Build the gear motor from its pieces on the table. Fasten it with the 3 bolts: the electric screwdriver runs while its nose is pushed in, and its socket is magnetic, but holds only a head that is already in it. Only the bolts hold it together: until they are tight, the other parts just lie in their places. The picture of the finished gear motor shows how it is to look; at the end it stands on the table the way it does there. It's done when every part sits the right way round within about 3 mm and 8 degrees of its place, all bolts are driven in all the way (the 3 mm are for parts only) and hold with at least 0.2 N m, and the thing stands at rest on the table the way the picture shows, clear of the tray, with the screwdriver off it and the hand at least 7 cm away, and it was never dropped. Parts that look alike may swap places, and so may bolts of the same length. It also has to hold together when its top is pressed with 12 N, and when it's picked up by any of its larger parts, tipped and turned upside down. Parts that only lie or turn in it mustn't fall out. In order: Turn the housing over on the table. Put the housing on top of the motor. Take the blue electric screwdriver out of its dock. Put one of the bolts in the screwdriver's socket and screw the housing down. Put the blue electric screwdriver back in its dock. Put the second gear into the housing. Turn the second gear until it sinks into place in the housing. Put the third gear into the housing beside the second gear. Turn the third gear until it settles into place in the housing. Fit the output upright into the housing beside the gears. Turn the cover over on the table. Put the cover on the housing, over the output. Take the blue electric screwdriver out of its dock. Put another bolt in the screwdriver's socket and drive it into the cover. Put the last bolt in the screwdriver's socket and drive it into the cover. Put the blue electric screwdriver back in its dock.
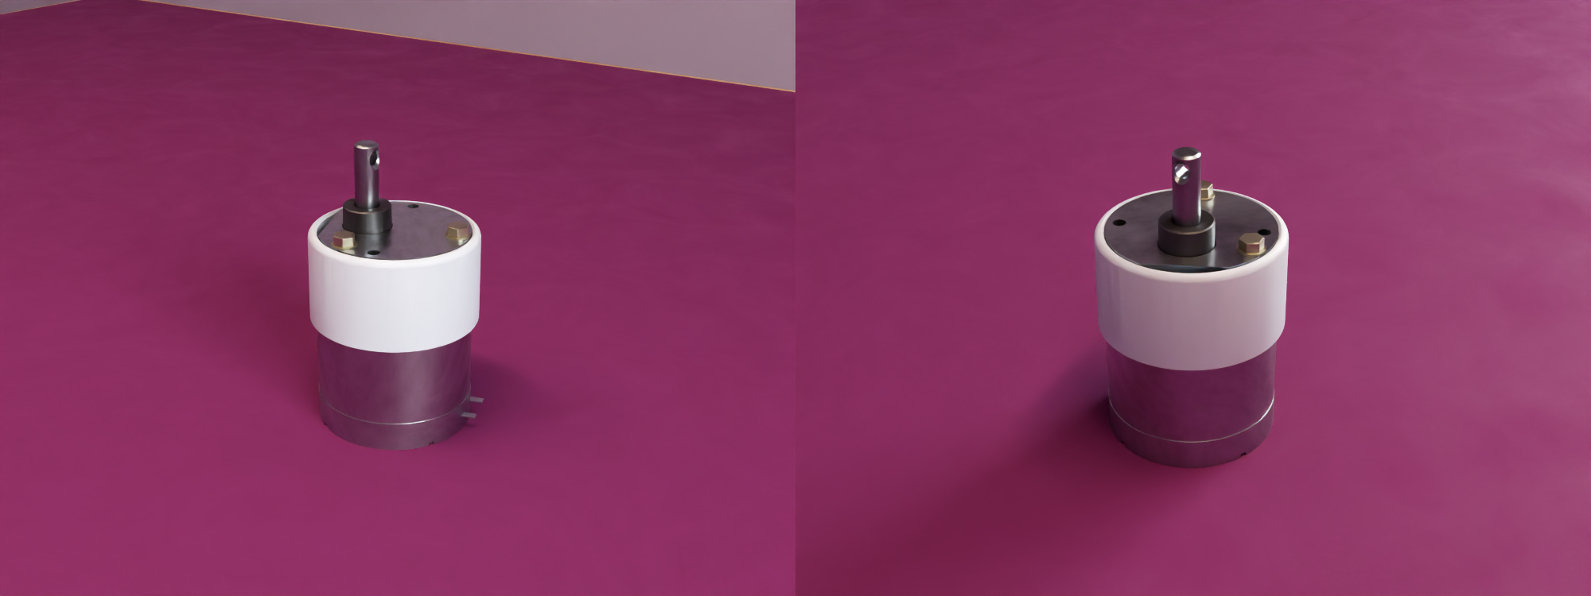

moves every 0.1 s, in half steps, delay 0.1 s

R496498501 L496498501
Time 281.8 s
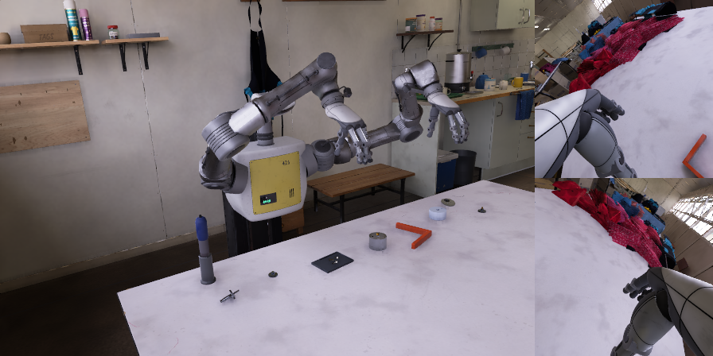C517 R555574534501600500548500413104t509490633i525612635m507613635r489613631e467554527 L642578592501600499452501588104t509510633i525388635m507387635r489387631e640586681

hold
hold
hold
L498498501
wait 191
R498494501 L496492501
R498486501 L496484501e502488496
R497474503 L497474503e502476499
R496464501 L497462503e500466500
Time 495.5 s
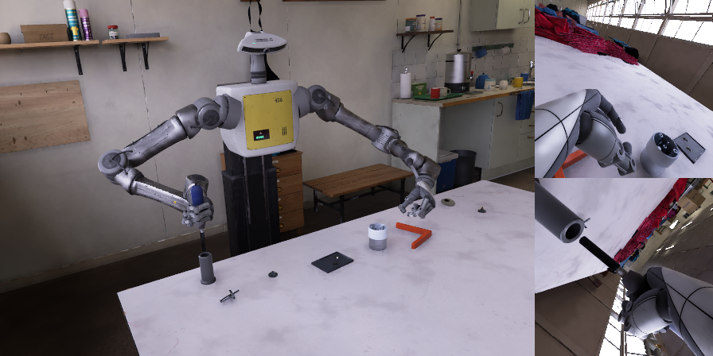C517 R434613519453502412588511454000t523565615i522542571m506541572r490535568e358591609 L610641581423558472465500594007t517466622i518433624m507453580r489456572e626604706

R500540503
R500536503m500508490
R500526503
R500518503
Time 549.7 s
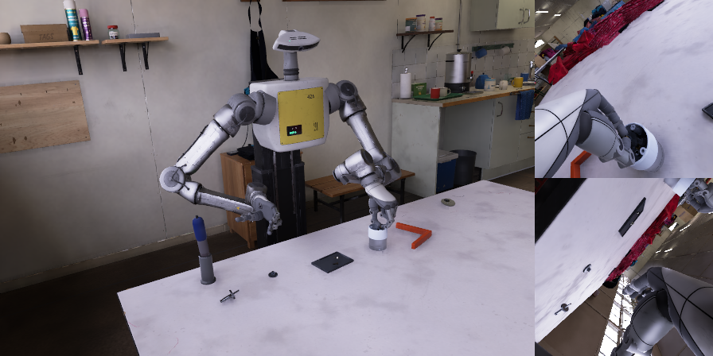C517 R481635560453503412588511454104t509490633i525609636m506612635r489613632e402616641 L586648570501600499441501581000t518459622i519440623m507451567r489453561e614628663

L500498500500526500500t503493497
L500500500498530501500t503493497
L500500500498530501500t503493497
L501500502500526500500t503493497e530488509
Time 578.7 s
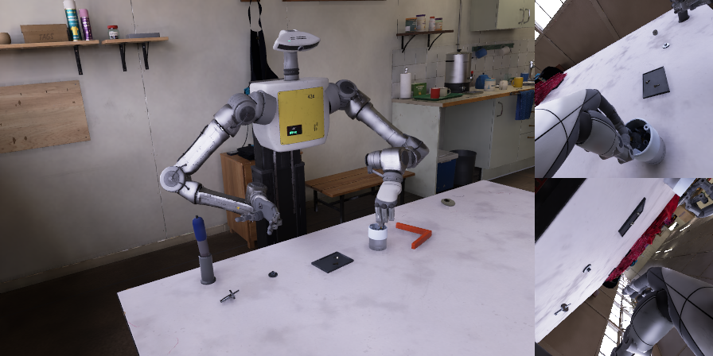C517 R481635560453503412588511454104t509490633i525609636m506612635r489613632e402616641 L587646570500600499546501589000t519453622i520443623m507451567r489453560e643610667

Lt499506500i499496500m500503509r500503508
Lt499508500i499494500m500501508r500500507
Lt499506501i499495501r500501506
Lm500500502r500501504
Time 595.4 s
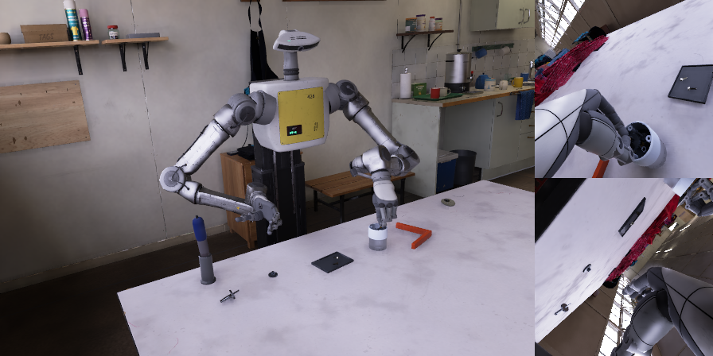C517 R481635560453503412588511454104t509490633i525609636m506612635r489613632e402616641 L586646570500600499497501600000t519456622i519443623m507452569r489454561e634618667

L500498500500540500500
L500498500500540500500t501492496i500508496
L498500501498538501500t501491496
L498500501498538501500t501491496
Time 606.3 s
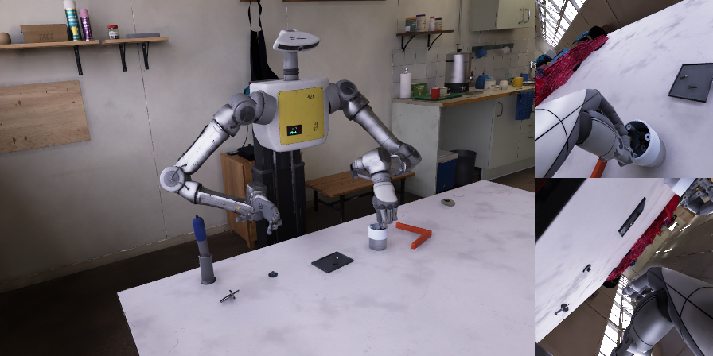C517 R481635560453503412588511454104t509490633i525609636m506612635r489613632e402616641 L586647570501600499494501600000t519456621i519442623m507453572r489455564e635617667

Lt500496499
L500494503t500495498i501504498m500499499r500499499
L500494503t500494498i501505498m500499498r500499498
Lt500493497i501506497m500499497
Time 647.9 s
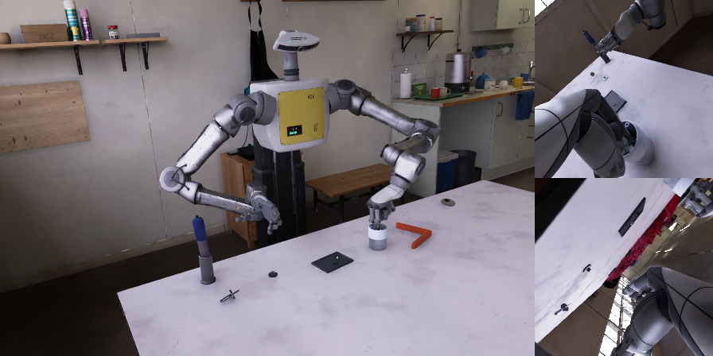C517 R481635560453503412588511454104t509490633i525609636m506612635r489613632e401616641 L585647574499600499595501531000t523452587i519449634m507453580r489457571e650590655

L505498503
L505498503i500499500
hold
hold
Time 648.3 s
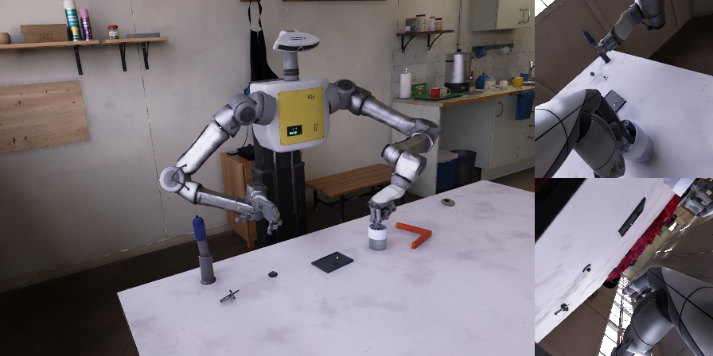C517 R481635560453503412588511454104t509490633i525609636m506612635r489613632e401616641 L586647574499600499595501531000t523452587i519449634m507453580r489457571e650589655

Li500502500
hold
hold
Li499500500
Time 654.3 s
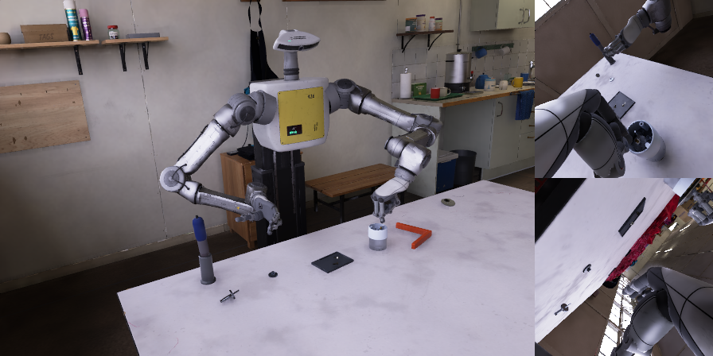C517 R481635560453503412588511454104t509490633i525609636m506612635r489613632e402615641 L587640569499600499595501531000t523452587i519449634m507453580r489457571e650584652

L492498493502500499500
L482496484503500497500
L468496469505500496500
L455498457506500495500
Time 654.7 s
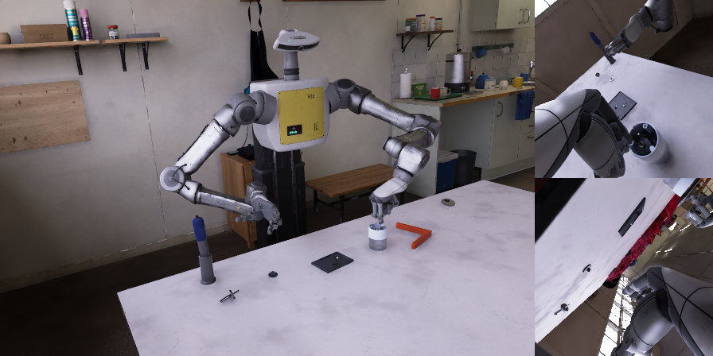C517 R481635560453503412588511454104t509490633i525609636m506612635r489613632e402616641 L585640567500600501595500531000t523452587i519449634m507453580r489457571e648584649

L450506448509500492500
L451512449509500492500
L459520459508500494500
L472522474506500495500
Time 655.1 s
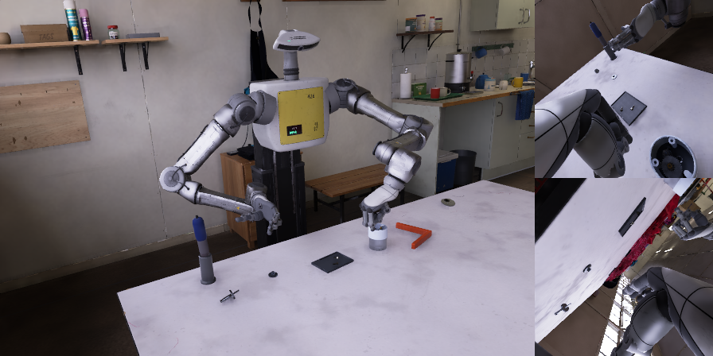C517 R481635560453503412588511454104t509490633i525609636m506612635r489613632e402616641 L575642556504600508595493530000t523452587i519449634m507453580r489457571e635582637

L484520487
L495514497500500497500
hold
L501500502
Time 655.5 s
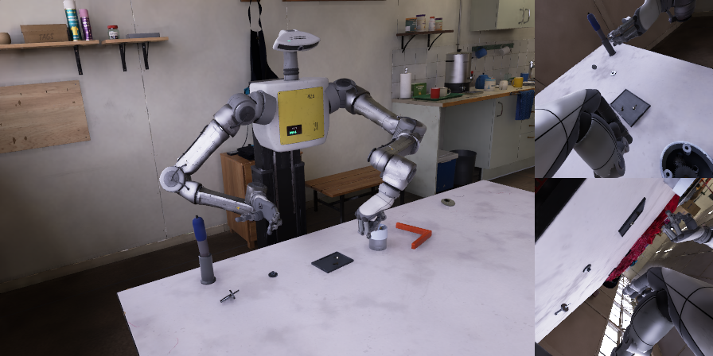C517 R481635560453503412588511454104t509490633i525609636m506612635r489613632e402616641 L572646553507599511595490530000t523452587i519449634m507453580r489457571e627583631

hold
hold
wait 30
Lt500500501i499498501
Lt499500512i498487503
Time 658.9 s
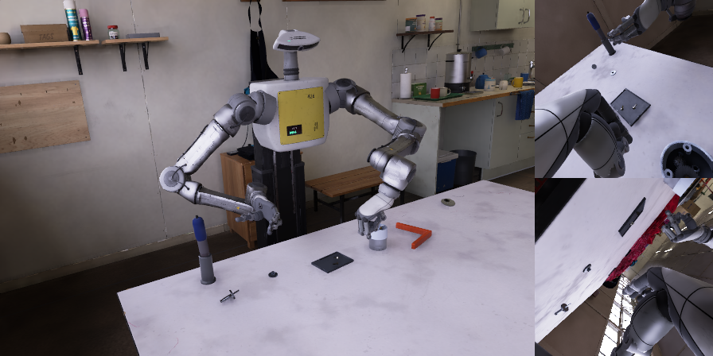C517 R481635560453503412588511454104t509490633i525609636m506612635r489613632e402616641 L572646553507599511595490530000t523452587i519449634m507453580r489457571e627583631

Lt495510534i497468505
Lt490536545i498456502
Lt488555534i499459499
Lt491548514i500474497
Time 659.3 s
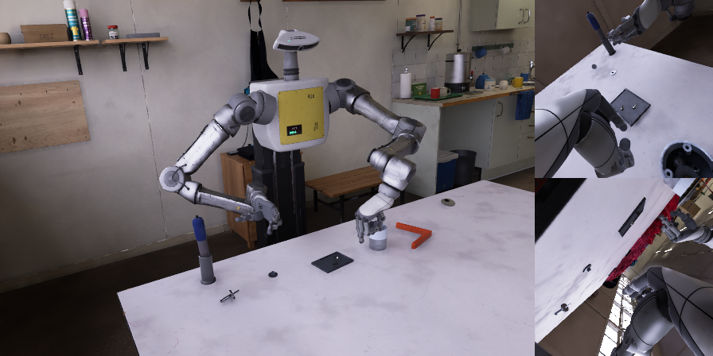C517 R481635560453503412588511454104t509490633i525609636m506612635r489613632e402616641 L572646553507599511595490530022t516471628i516412639m507453580r489457571e627583631

Lt496525501i500482496
Lt499509498
hold
hold
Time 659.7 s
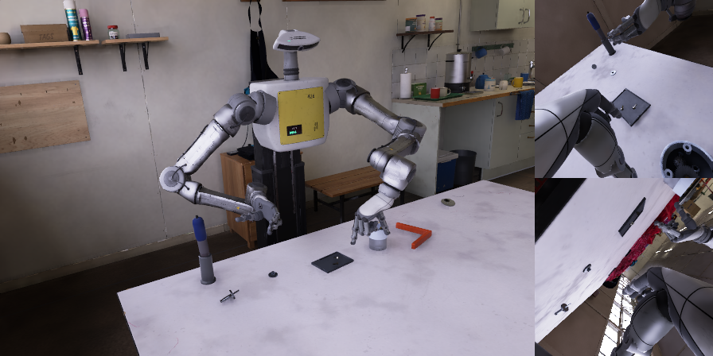C517 R481635560453503412588511454104t509490633i525609636m506612635r489613632e402616641 L572646553507599511595490530071t509508634i516389635m507453580r489457571e627583631

hold
Lt500501500
hold
Lt500499500i500501500
L501496504500498500500
L501494504500494500500t500498500
L502488506498486501500t500496501i500503501
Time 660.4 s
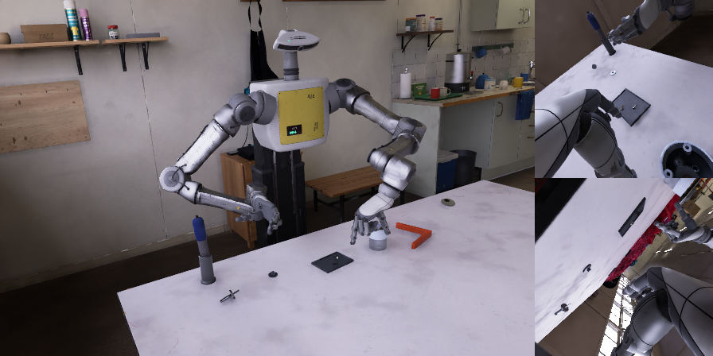C517 R481635560453503412588511454104t509490633i525609636m506612635r489613632e402616641 L572646553507599511595490530072t509509633i516389634m507453580r489457571e627583631

L505482506497480503500i500505501
L506480508497474503500t501494501i500508501e529494517
L505478509497472503500t501494500i500507500
L506480511497470503500t501492500i500505500
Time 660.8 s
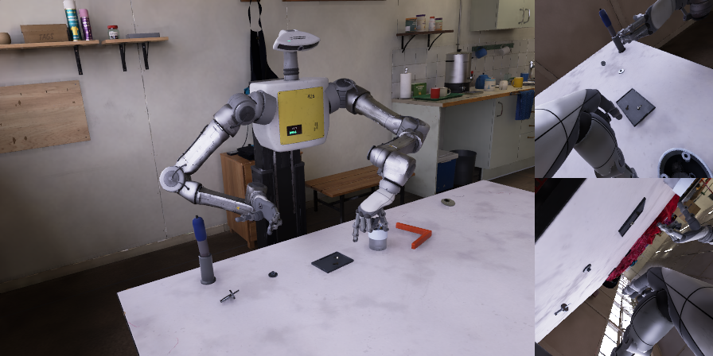C517 R481635560453503412588511454104t509490633i525609636m506612635r489613632e402615641 L572643554505599510590491543065t509505634i516394636m507453580r489457571e632582634

L510484515497468500500t501492500i500505500
L515490519497468500500t502490497i500505500
L515494522496468501500t502491496i500506500
L515498522497468503500t502491492i500507496
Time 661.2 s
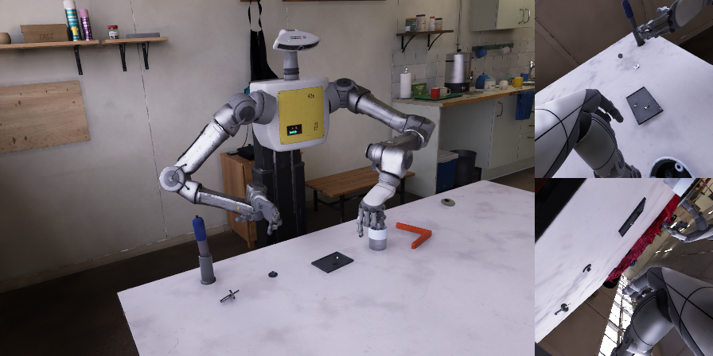C517 R481635560453503412588511454104t509490633i525609636m506612635r489613632e402615641 L574640556502600509578493562051t511494634i516402635m507453580r489457571e639583640

L515496522496468501500i500509493
L516498520497470500500t501496495i500510490
L518500522497470500500t501495495i500510492
L515500522497468500500t502492496i501510495
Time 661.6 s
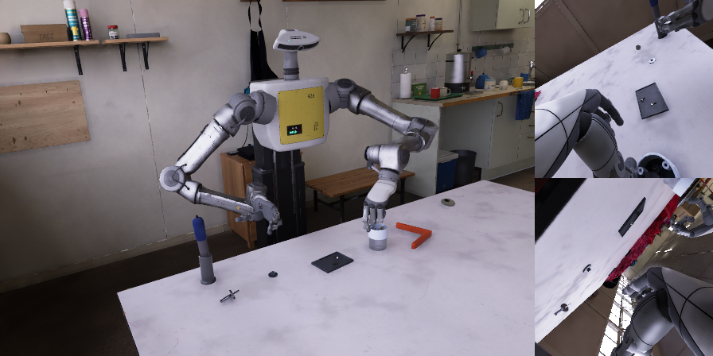C517 R481635560453503412588511454104t509490633i525609636m506612635r489613632e402615641 L577639560500600506562495578036t513485626i516413629m507453580r489457571e644587647

L516500523497468500500t502490497i501504498
L515498522497468500500i500505499
L515498522496470498500i501506500
L518498522496470498500t501497500i501509500
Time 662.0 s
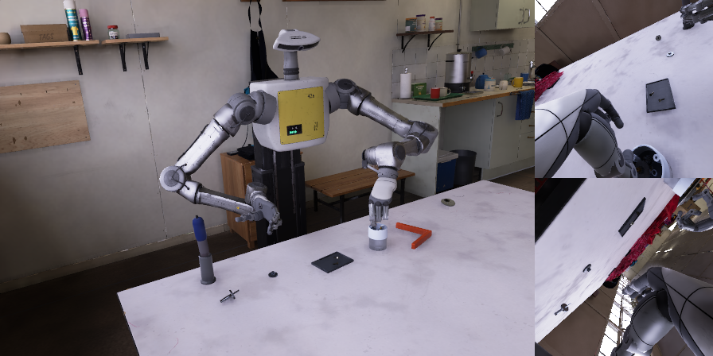C517 R481635560453503412588511454104t509490633i525609636m506612635r489613632e402615641 L580639564498600504542497591022t515475622i517422624m507453580r489457571e646592653

L518498522496468498500t500496500i501511500
L516502520497468500500t501493500i501507500
L513504520499470498500t501491500i500505500
L511508517497470497500t500496501i500501500
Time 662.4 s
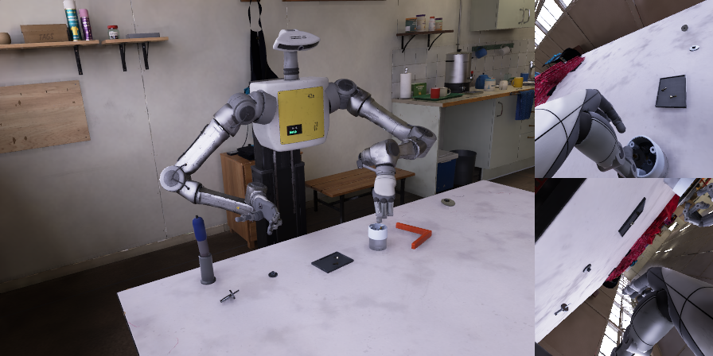C517 R481635560453503412588511454104t509490633i525609636m506612635r489613632e402615641 L583639568498600501521499598012t516471622i518433624m507453580r489457571e647598659

L508512514497470497500t500495499i501508498m500500499r500500499e491524508
L506514511497474497500t501487495i503517492m500500497r500500497
L505516509499478498500t502478491i505524487m500500496
L505512506499482498500t502481492i504517490m500500496r500500497
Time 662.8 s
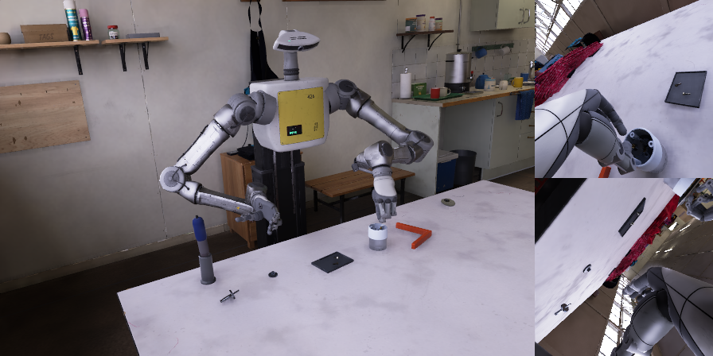C517 R481635560453503412588511454104t509490633i525609636m506612635r489613632e402616641 L585642570499600499500501600000t518463621i519441622m507453579r489457570e645603661

L505506503499488498500t499504503i498491505m500500502r500500503
L503502503m500500502
hold
Lm500500502
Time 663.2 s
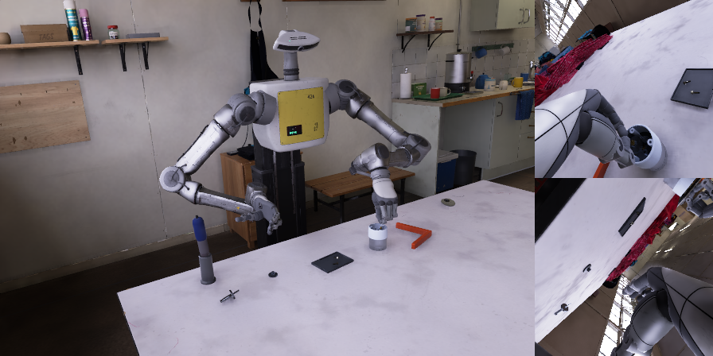C517 R481635560453503412588511454104t509490633i525609636m506612635r489613632e402616641 L586644570500600499491501600000t518459621i519441622m507453578r489457571e643606662

hold
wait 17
L501500502
L503506503
L503510503
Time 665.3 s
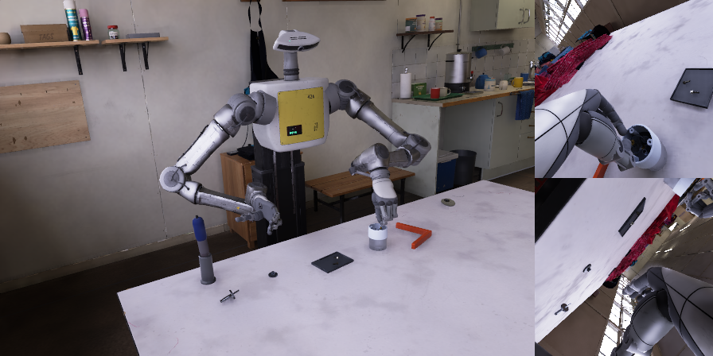C517 R481635560453503412588511454104t509490633i525609636m506612635r489613632e402616641 L586644570500600499491501600000t518461622i519437624m507453580r489457572e643606662

L503514503
L503512503
L503508503
L501504502
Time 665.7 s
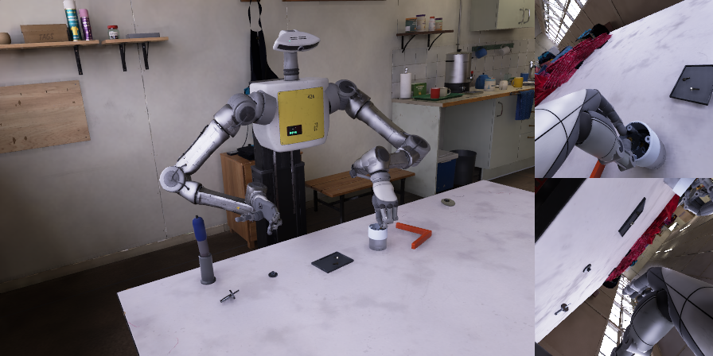C517 R481635560453503412588511454104t509490633i525609636m506612635r489613632e402616641 L586647570500600499491501600000t518461622i519437624m507453580r489457572e643607663

L500502503t500497499i500503499m500500499r500500499
Lt500494498i501506497m500500497r500500497
L500498503t500495499i501505498m500500496
Lt500495499i501505498m500500496r500500497
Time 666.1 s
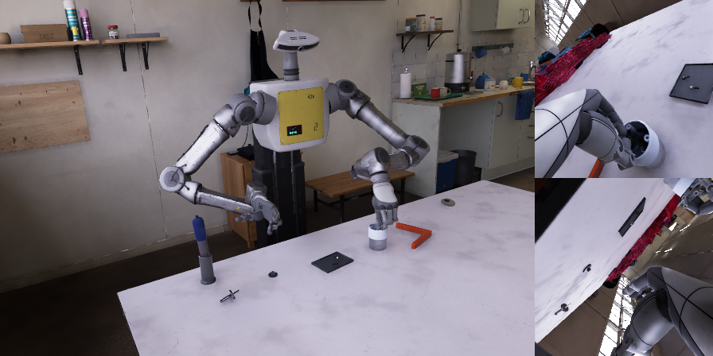C517 R481635560453503412588511454104t509490633i525609636m506612635r489613632e402616641 L586648570500600499491501600000t518459621i519439623m507454579r489457571e642608663

Lt500497499m500500497r500500497
Lt500498500i500502500m500500497r500500497
Lm500500497r500500497
Lm500499498r500499498
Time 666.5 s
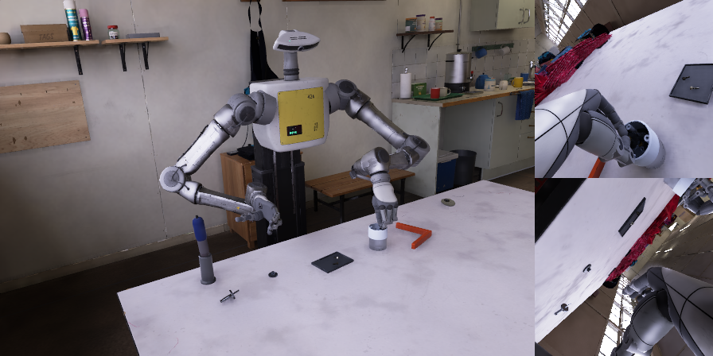C517 R481635560453503412588511454104t509490633i525609636m506612635r489613632e402616641 L586647570500600499491501600000t519457621i520442622m507453574r489457567e642608663

Lt500497499i500502500
Lr500499499
hold
Lt500496499
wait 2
Li500503499
L500498503
L500496503
hold
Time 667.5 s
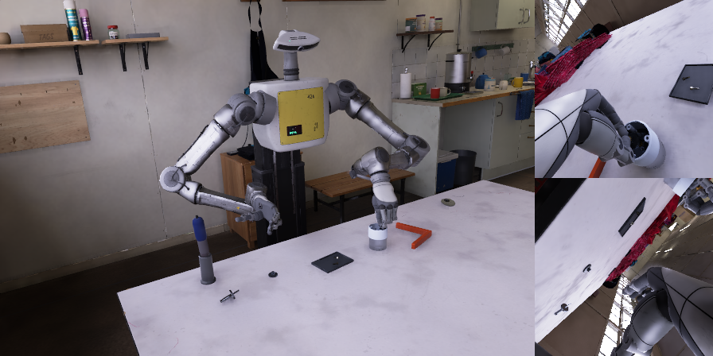C517 R481635560453503412588511454104t509490633i525609636m506612635r489613632e402616641 L586647570500600499491501600000t519456622i520443623m507453572r489455564e642608663

L501494502
L501492502t500495498i501504498
L503492503t500495498i501505498m500500499r500499499
L503492503t500494497i501506497m500499498r500499498
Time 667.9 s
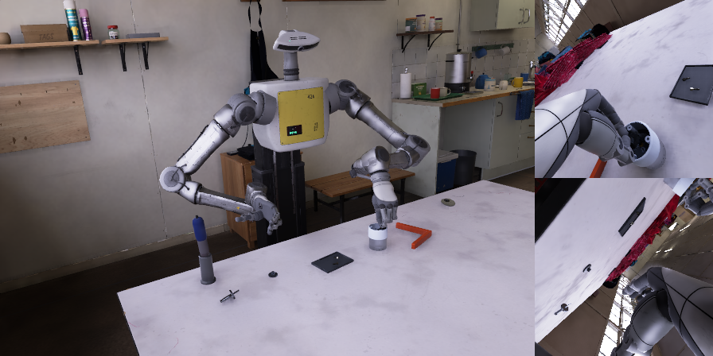C517 R481635560453503412588511454104t509490633i525609636m506612635r489613632e402616641 L586646570500600499491501600000t519456622i520443623m507453572r489455564e643607663

L501492502t500493497i501507497m500499497
Lt500493497r500499498
L500494503t500493498m500500498r500499498
L500494503500510500500t500493497
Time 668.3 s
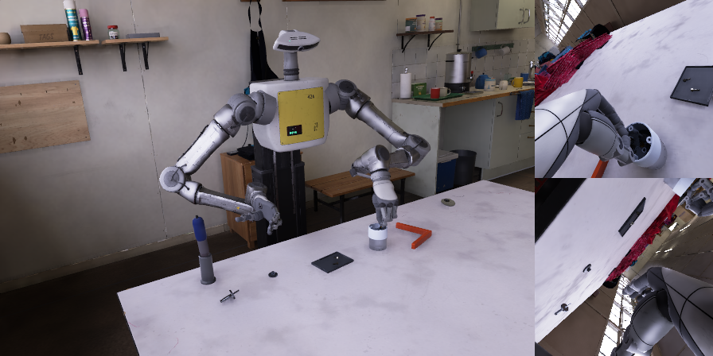C517 R481635560453503412588511454104t509490633i525609636m506612635r489613632e402616641 L586645570500600499491501600000t519456622i520443623m507452569r489454562e643607663

L501496502500524500500t500493497
L501498502500534500500t501492497i502507496
L501498502500538500500t501492497
L501498502500538500500t500492497
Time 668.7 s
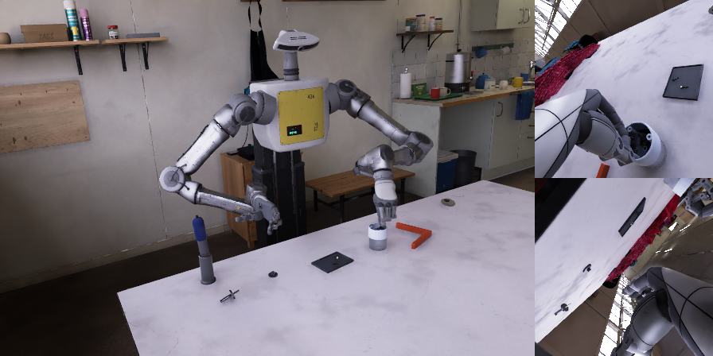C517 R481635560453503412588511454104t509490633i525609636m506612635r489613632e402616641 L586645570501600499509501600000t519456622i520443623m507452568r489453560e646604663

L501500502500538500500t501493497i501508496e526462500
L501500502500538503500t500493497
L501498502500538503500
L501500502500538500500t501492497
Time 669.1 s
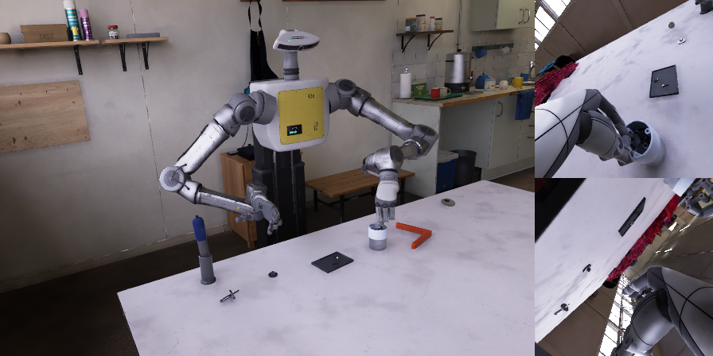C517 R481635560453503412588511454104t509490633i525609636m506612635r489613632e402615641 L586645570500600499535501594000t519456622i521443623m507452568r489453560e650597663

L500498500500538500500t501492497
L498500501501538502500t501492497
L500498503501538502500t501492497
L500498503501538502500t501492497
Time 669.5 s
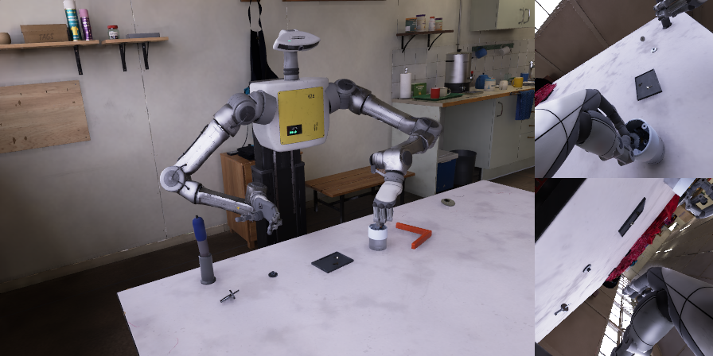C517 R481635560453503412588511454104t509490633i525609636m506612635r489613632e402615641 L586646570500600499560500580000t519456622i520443624m507452568r489453560e653589661

L500498503500536500500i501509496
L500498503500536500500
L500498503500538500500i501509495
L500498503501538502500
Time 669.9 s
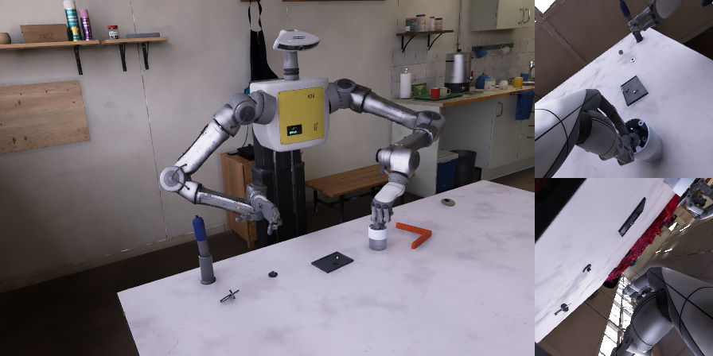C517 R481635560453503412588511454104t509490633i525609636m506612635r489613632e402615641 L586646570500600499579500562000t519456623i520443624m507452568r489453560e654582657

L501500502501538502500i501509495
L501500502500538500500t501491497
L500498503500538500500t501491496i501508496
L500498503500538500500
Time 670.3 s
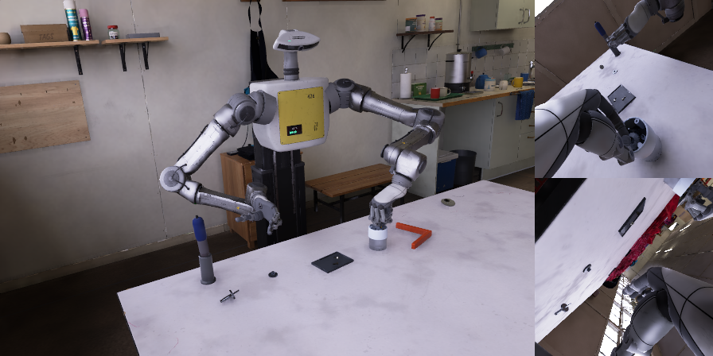C517 R481635560453503412588511454104t509490633i525609636m506612635r489613632e402615641 L586646570500600499593501538000t519455623i520443624m507452568r489453560e652578652

L498498501500538500500t501492496e479494471
L501498502500526500500
L500500503
L500500503t501491496
